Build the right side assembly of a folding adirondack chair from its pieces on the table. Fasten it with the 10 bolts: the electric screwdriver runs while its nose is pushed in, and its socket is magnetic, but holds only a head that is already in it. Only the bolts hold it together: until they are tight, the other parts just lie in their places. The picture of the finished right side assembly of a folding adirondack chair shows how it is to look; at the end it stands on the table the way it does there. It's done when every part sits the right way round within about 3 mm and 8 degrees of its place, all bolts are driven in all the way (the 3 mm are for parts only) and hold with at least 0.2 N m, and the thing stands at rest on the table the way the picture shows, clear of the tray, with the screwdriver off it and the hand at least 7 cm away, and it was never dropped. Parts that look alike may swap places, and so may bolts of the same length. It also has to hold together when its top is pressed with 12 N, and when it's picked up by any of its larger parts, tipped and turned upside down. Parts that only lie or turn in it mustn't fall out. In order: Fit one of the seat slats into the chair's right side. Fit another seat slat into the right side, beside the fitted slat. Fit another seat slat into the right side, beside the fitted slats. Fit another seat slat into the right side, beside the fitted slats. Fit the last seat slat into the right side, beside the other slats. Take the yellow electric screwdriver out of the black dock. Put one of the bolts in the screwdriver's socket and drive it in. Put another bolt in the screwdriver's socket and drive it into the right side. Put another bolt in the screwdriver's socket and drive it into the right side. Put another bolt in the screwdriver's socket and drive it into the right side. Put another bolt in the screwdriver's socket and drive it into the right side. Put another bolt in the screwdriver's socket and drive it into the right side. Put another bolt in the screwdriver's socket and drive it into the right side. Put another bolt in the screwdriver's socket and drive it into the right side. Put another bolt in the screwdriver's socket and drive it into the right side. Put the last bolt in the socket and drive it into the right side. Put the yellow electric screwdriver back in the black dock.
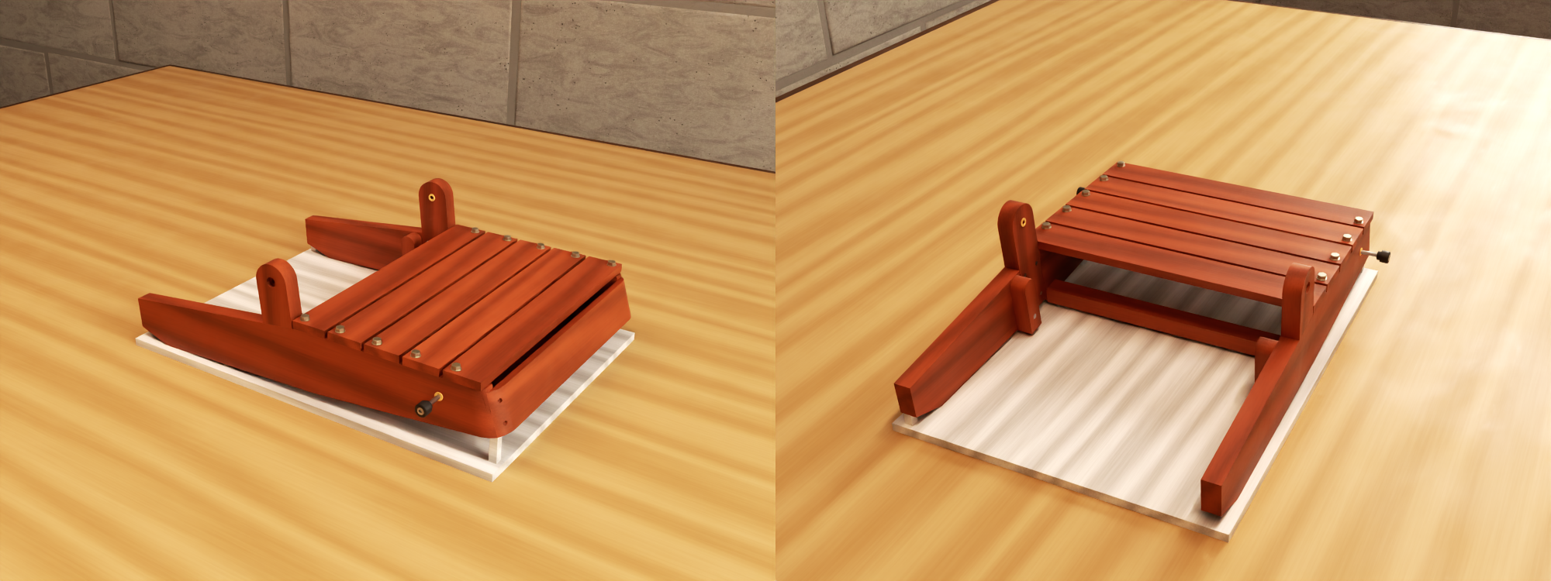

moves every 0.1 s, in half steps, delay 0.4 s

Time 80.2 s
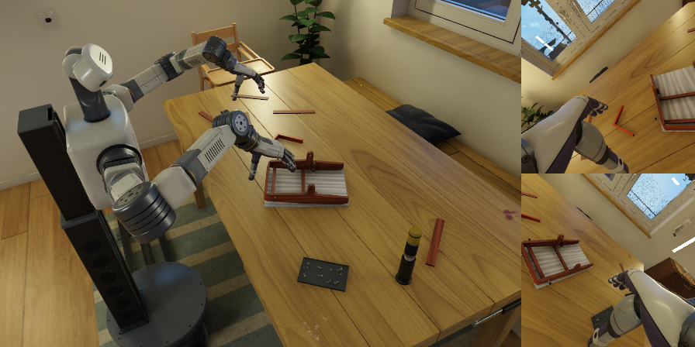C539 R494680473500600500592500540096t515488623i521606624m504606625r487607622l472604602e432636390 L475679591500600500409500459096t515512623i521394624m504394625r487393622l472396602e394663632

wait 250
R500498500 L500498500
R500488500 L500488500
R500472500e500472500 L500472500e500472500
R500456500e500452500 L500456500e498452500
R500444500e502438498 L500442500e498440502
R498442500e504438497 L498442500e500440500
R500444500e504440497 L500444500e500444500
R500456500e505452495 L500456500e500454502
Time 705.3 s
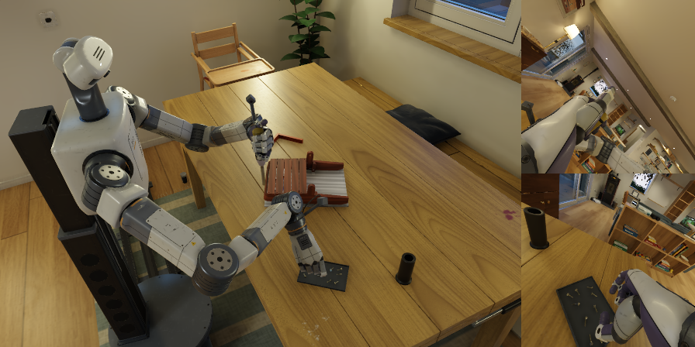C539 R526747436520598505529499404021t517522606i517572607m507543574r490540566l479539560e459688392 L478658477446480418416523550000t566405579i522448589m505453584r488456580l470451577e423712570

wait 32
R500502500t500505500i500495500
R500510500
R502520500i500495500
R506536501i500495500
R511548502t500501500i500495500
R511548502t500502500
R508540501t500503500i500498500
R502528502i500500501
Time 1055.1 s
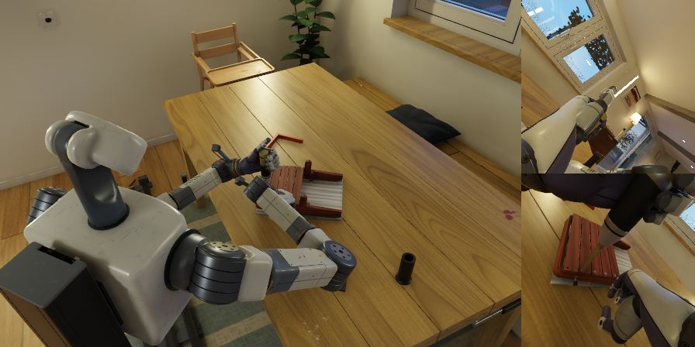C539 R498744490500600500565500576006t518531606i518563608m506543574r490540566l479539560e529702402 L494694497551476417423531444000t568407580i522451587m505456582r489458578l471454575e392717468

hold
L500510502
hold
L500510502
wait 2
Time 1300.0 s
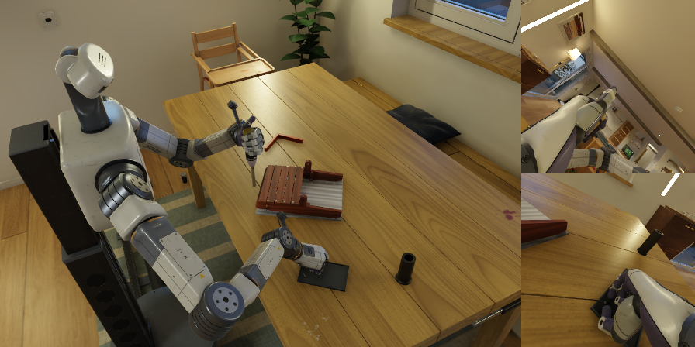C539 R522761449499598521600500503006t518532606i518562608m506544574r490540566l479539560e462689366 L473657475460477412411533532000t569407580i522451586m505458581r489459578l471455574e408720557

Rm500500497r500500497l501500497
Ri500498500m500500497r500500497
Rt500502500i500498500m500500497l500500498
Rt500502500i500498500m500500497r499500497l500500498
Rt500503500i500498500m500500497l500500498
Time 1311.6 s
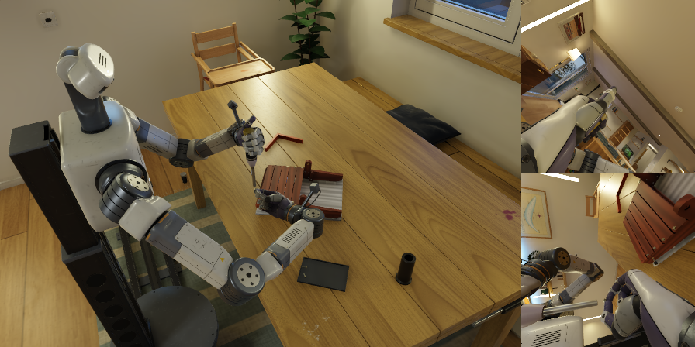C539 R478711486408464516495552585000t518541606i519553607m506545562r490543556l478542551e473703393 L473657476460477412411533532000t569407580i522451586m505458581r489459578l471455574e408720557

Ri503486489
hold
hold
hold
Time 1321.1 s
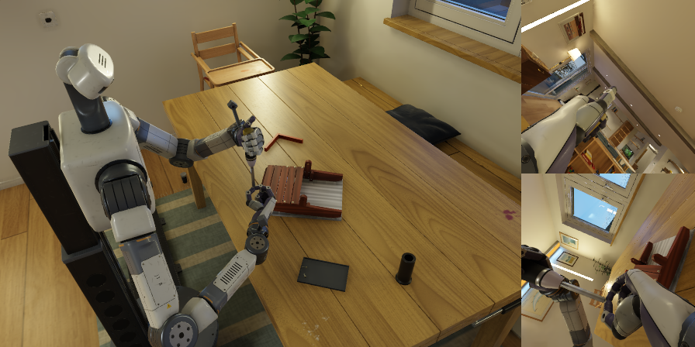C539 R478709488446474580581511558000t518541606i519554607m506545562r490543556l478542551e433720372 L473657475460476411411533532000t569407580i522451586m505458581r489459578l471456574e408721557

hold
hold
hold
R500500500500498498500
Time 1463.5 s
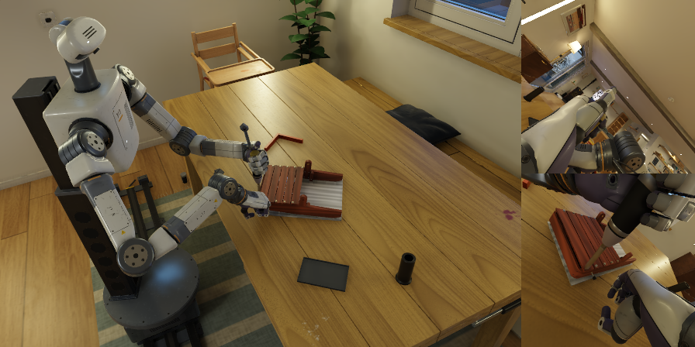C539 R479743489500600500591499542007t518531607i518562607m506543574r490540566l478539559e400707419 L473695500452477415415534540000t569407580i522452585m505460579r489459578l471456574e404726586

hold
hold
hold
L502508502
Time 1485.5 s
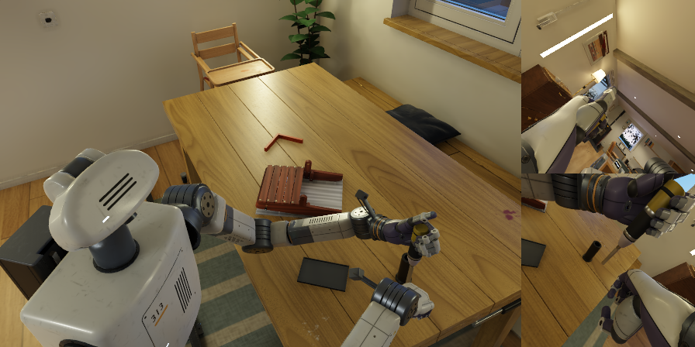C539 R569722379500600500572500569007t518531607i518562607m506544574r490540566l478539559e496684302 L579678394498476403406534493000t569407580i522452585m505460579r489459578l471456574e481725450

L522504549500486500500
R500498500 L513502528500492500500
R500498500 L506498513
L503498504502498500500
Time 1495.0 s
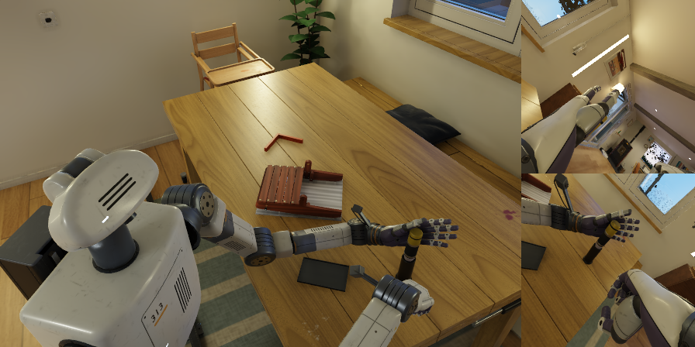C539 R569722381500600501572499570007t518531607i518562607m506544574r490540566l478539559e497682304 L591710418518477404409534474049t569412586i534354593m506343597r477353595l451377583e481728442

L507496527
L509496541
L514494557
L518488570e528468534
L522486580
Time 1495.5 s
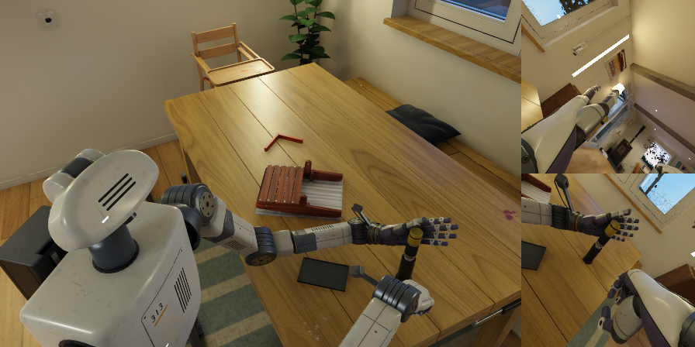C539 R569722381500600501572499570007t518531607i518562607m506544574r490540566l478539559e497682304 L591709419518477404409534474049t569412586i534354593m506343597r477354596l451376582e482728442

L523488577
L521492563
L514494544
L509496527
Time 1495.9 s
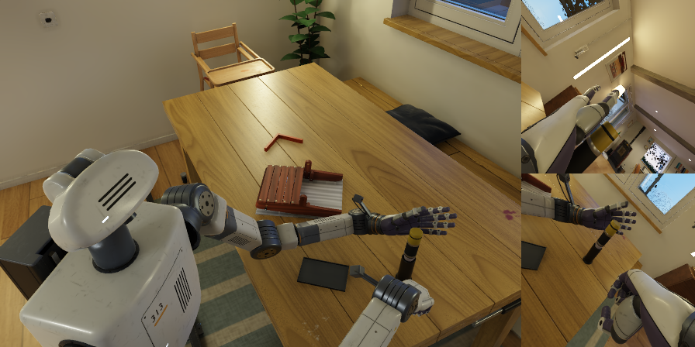C539 R569722381500600501572499570007t518531607i518562607m506544574r490540566l478539559e497682304 L594708429518477405409534474049t569412586i534354593m506343597r477354596l451376582e486723447

L504498511
L501498504
hold
hold
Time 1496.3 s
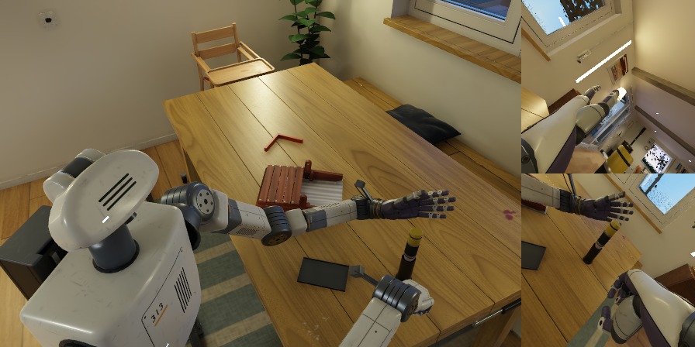C539 R569722381500600501572499570007t518531607i518562607m506544574r490540566l478539559e497682304 L598706442518476405409534474049t569412586i534354593m506343597r477354596l451376582e494716452

hold
hold
hold
hold
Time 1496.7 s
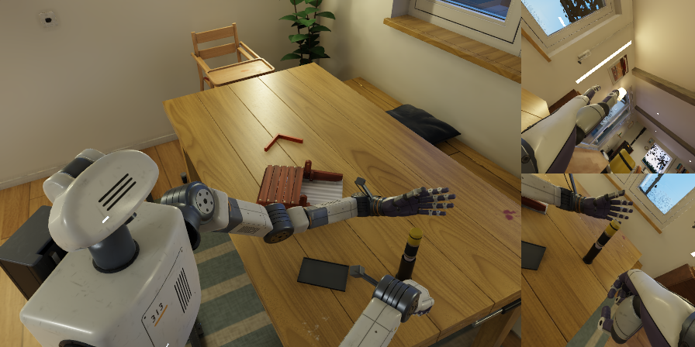C539 R569722381500600501572499570007t518531607i518562607m506544574r490540566l478539559e497682304 L598706444518477405409534474049t569412586i534354593m506343597r477354596l451376582e495714452

hold
L497498496502502500500
L495496493506504499500
L487492486514508500500
L480488479520512499500
L475484472526516498500
L470484469530520497500
L468482467534520496500e486480537
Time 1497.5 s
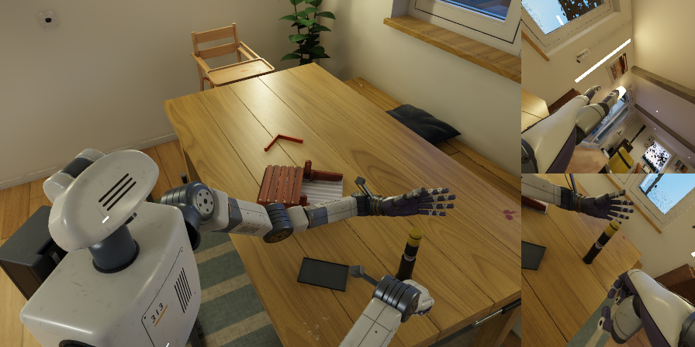C539 R569722381500600501572499570007t518531607i518562607m506544574r490540566l478539559e497682304 L597706443517479404409535477049t569412586i534354593m506343597r477354596l451376582e494714452

L468480465534520496500
L466480465536518498500
L466480465536518498500
L465480463538516500500
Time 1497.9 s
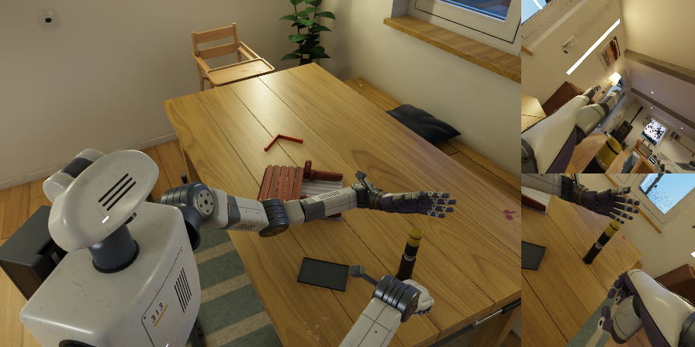C539 R569722381500600501572499570007t518531607i518562607m506544574r490540566l478539559e497682304 L592703437505497400408539494049t569412586i534354593m506343597r477354596l451376582e492713457

L467480463536514498500
L468480465536512498500
L466480465538512498500
L463478464540510499500e488454547
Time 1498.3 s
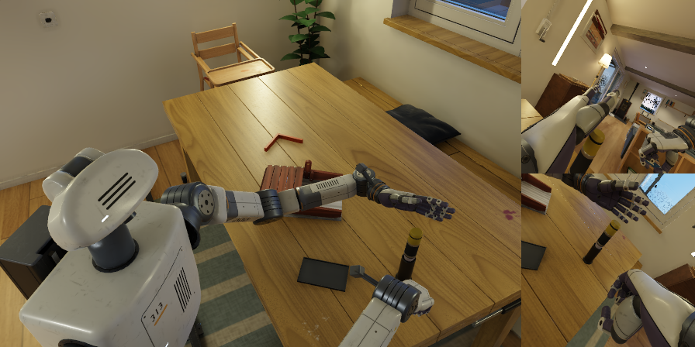C539 R569722381500600501572499570007t518531607i518562607m506544574r490540566l478539559e496682304 L584700430493522403409539516049t569412586i534354593m506343597r477354596l451376582e488709465

L463480464540510497500
L463480462538508498500
L465480461538506498500
L463480460540504497500
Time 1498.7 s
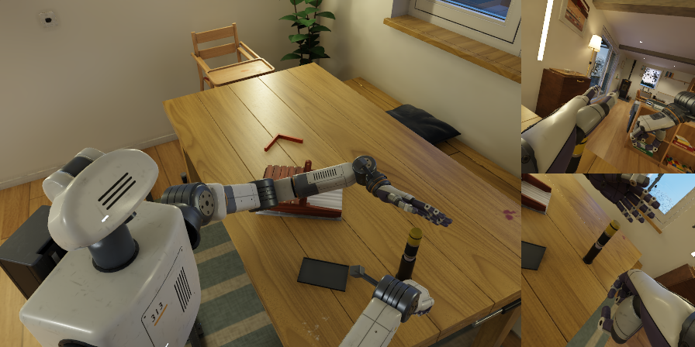C539 R569722381500600501572499570007t518531607i518562607m506544574r490540566l478539559e497682304 L578697423485547413412533533049t569412586i534354593m506343597r478354596l451376582e485704472

L463478460540504495500
L460480458539502493500
L460482458539502493500
L458482456539500491500
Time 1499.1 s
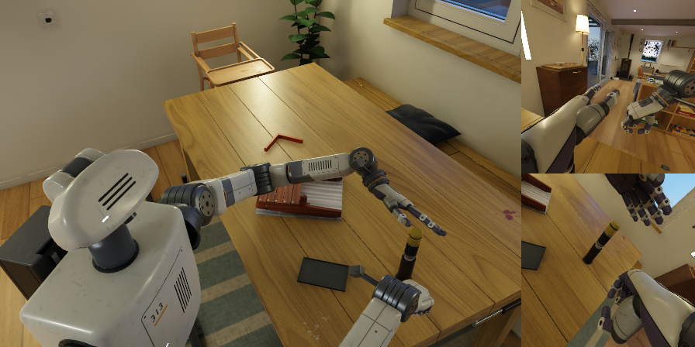C539 R569722381500600501572499570007t518531607i518562607m506544574r490540566l478539559e497682304 L570694416482569430414523545049t569412586i534354593m506343597r478354596l451376582e483694480

L458482456537500492500
L456482455537498492500
L458480454539498489500
L455482453538498487500
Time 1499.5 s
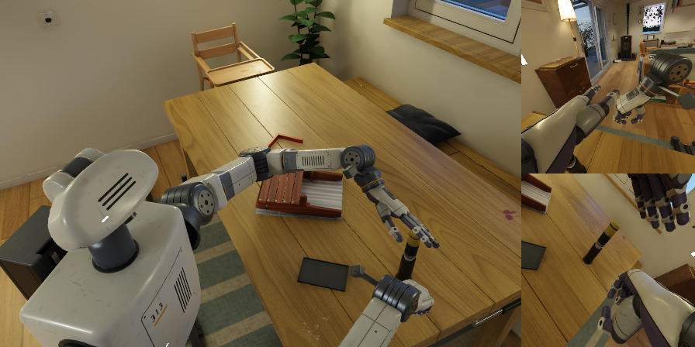C539 R569722381500600501572499570007t518531607i518562607m506544574r490540566l478539559e497682304 L562691408484586452415513552049t569412586i534354593m506343597r478354596l451376582e484683485

L455482451536496488500
L458484454533496488500
L465486461527498489500
L477492473519498491500
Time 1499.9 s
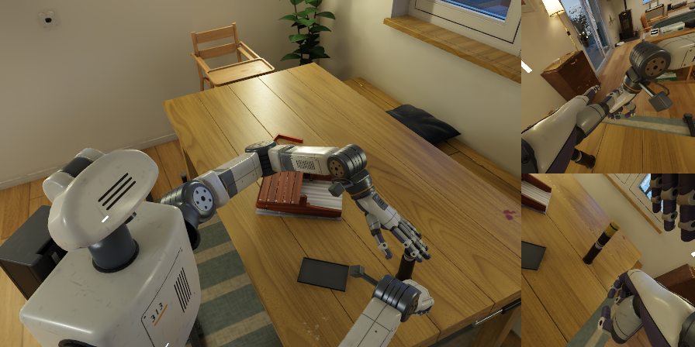C539 R569722381500600501572499570007t518531607i518562607m506544574r490540566l478539559e497682304 L554688400491597476415505553049t569412586i534354593m506343597r478354596l451376582e489678484

L485494484511500494500
L493498493506500499500
hold
L500500500500500500500
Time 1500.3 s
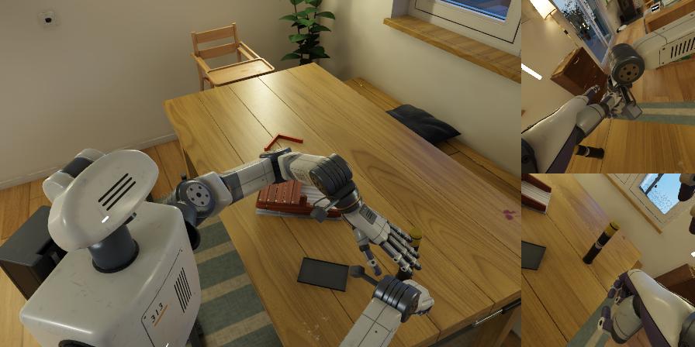C539 R569722381500600501572499570007t518531607i518562607m506544574r490540566l478539559e497682304 L547685393499600496414501551049t569412586i534354593m506343597r478354596l451376582e500678476

hold
hold
hold
hold
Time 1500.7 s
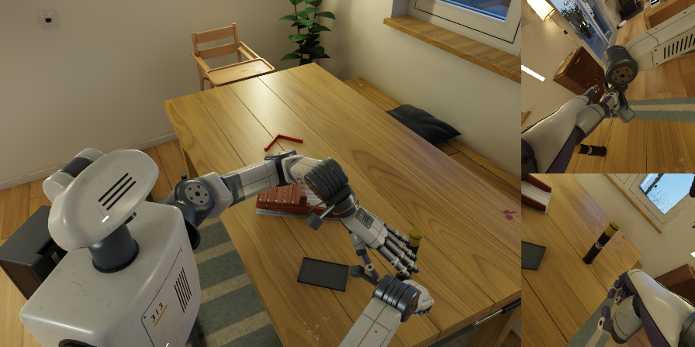C539 R569722381500600501572499570007t518531607i518562607m506544574r490540566l478539559e497682304 L545685392501600500414500551049t569412586i534354593m506343597r478354596l451376582e503679473

hold
hold
hold
hold
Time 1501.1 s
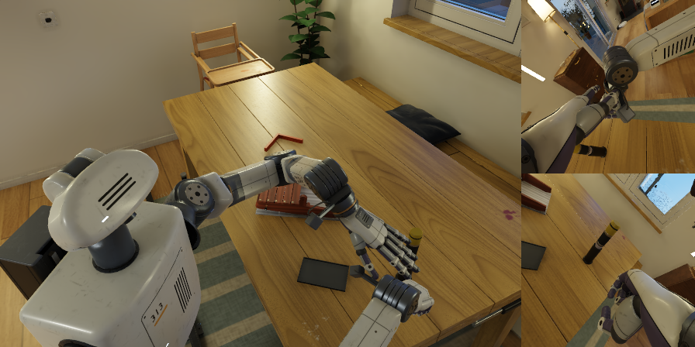C539 R569722381500600501572499570007t518531607i518562607m506544574r490540566l478539559e497682304 L545685392501600500414501551049t569412586i534354593m506343597r478354596l451376582e503679473

hold
hold
hold
hold
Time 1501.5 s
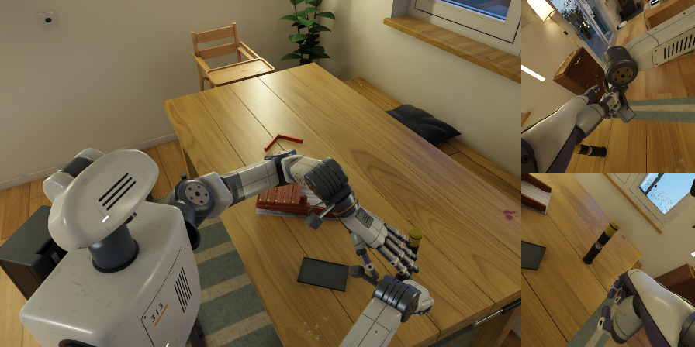C539 R569722381500600501572499570007t518531607i518562607m506544574r490540566l478539559e497682304 L545685392501600500414501551049t569412586i534354593m506343597r478354596l451376582e503679473

done
